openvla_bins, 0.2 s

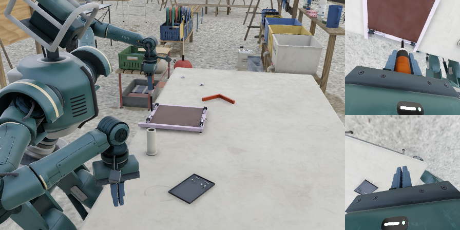R -145 228 923, -1 91 41, -93 14 -33, 3. L -104 -138 1666, -1 91 41, -12 41 -91, 30. Base. Camera 738, 1 -91 -41

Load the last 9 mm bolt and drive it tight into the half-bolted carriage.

128 128 128 128 128 128 16 129 118 123 128 128 128 0 128 128 128
